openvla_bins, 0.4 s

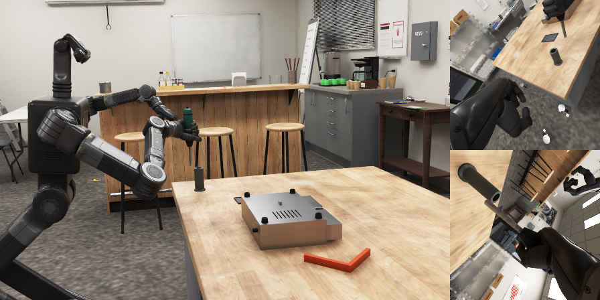R -82 -63 1950, 100 2 9, -9 -2 100, 0, tips 37 65 101, 20 34 73, 5 33 72, -9 28 69, -21 28 68. L -259 -71 2259, 4 98 18, -94 -2 34, 4, tips 17 -33 107, 18 -61 108, 6 -43 74, -10 -40 66, -21 -39 59. Base. Camera 1303, -4 -98 -19

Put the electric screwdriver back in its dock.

115 128 135 128 116 125 0 128 128 128 128 128 128 128 128 128 128 128 128 128 128 128 128 128 128 128 128 128 10 128 128 128 128 128 128 128 128 128 128 128 128 128 128 128 128 128 128
